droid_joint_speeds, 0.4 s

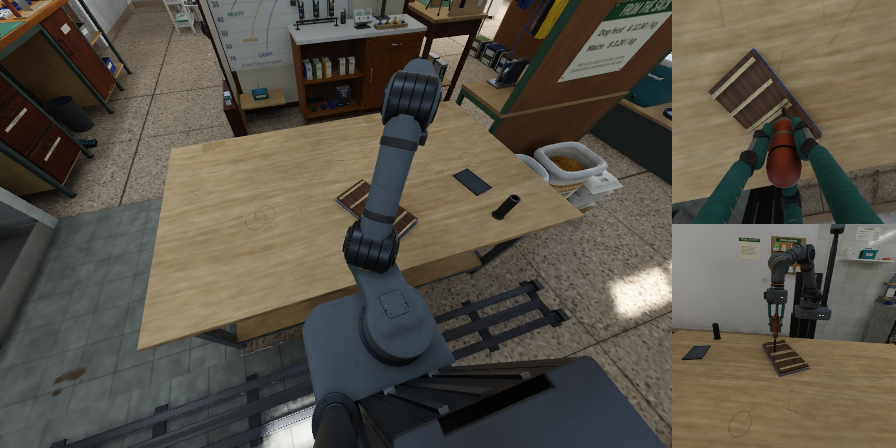R joints -2 37 30 87 -22 75 94, 538 -227 179, -1 -1 -100, 50 -86 0, 33. Torso joints 700. Base. Camera 9 150 761, 54 -16 -83, -29 -96 0

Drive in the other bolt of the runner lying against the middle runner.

[0.00, 0.00, 0.01, -0.01, 0.00, 0.01, 0.00, 1.00, 0.000, 0.000, 0.000, 0.000]
